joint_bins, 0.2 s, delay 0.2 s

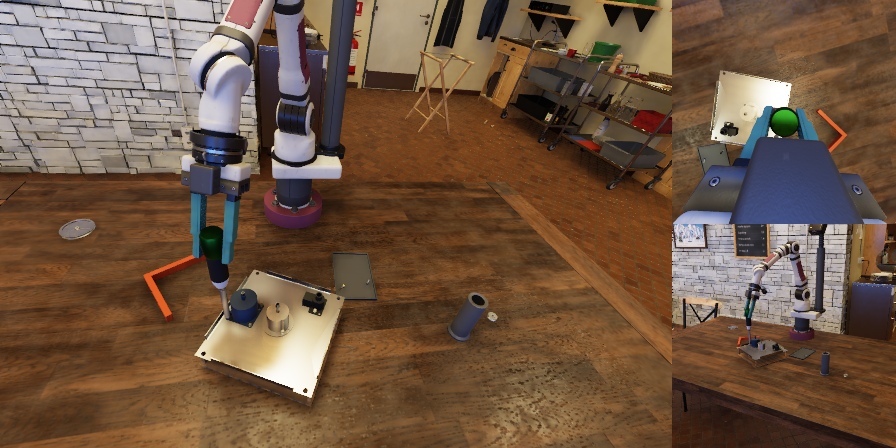R joints 20 12 110 -13 45 -11, 400 -152 989, 32 -12 -94, -36 -93 0, 34. Camera 755 -66 1329, -75 20 -62, 17 98 11

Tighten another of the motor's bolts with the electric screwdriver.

128 127 130 128 128 128 2
